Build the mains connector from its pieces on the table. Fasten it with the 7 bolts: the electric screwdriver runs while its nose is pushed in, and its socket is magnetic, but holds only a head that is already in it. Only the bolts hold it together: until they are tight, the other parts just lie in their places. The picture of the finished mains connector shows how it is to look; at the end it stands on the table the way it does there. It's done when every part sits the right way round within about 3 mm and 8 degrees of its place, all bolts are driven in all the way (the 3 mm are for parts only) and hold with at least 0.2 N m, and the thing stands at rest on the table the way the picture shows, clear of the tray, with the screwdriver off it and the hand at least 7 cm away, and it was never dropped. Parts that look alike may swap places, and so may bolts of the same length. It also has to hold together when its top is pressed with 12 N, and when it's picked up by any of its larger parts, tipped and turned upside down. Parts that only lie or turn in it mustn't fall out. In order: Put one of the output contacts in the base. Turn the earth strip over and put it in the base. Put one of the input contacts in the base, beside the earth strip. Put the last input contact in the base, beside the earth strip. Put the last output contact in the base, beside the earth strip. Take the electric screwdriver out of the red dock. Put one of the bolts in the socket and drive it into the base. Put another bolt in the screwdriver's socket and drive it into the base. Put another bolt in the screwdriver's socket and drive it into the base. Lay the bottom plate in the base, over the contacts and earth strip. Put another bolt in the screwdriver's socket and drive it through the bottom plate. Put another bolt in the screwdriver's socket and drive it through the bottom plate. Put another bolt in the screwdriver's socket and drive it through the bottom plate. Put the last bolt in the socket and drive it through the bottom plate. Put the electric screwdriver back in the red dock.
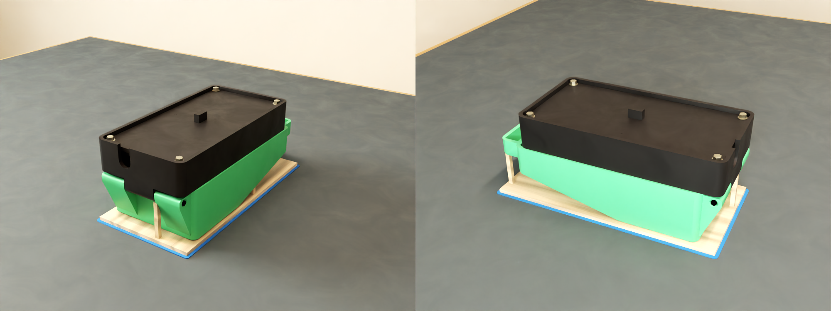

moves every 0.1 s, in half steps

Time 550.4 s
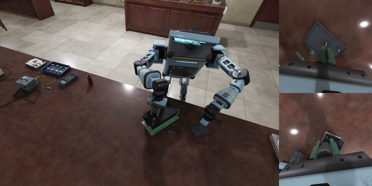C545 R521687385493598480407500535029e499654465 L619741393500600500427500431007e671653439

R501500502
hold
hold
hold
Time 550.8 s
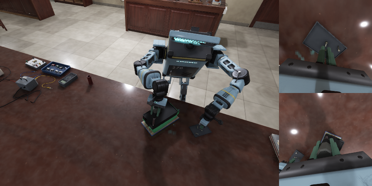C545 R522687385493598480406500535029e499654465 L619741393500600500428500431007e671653439

R500500500
R500506500
R502510499
R500512500
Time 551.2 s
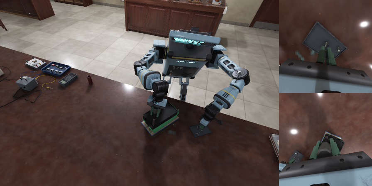C545 R522689385493598480407500535029e499654465 L619741393500600500428500431007e671653439

R501512502
R501512502
R500516500
hold
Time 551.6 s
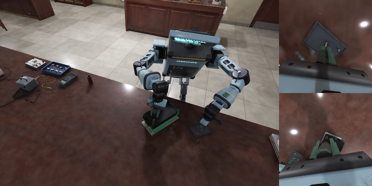C545 R522690385493598480406500535029e498655466 L619741393500600500428500431007e671653439

hold
hold
hold
R502512499
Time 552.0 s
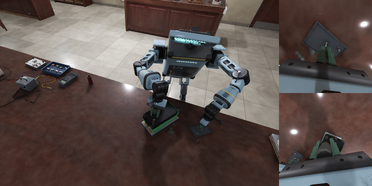C545 R522690385493598480406500535029e498655466 L619741393500600500428500431007e671653439

hold
R500514500
L499504498500498500500
L499510498500494500500
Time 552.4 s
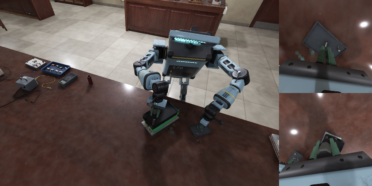C545 R522691385493598480406500535029e498656466 L619742393500600500428500430007e671653439

L497512499500492500500
R502514499 L497512497500494500500
L499512498500494500500
L499512498500494500500
